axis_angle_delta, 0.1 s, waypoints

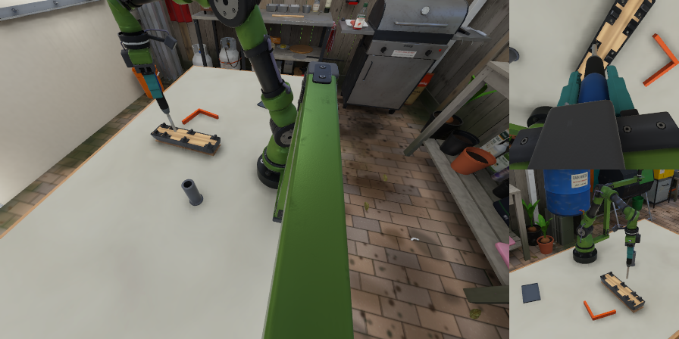R 433 -32 264, 4 3 -100, 59 -81 0, 35. Camera -3 427 540, 14 -60 -78, -97 -23 0

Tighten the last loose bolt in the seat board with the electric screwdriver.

position: 3.7 -4.8 -1.6; rotation: 0.29 -0.82 -0.49 0.3; gripper: 0.0
